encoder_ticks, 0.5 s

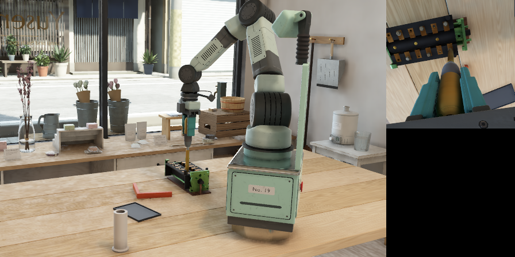R joints 75 34 47 117 -35 45 -47, 330 -287 237, 0 0 -100, -66 75 0, 30. Camera -153 1513 623, 25 -95 -20, -97 -26 3
2896,2432,2581,3377,1647,2556,1508,30

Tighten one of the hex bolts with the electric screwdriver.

2814,2375,2466,3372,1764,2535,1405,20
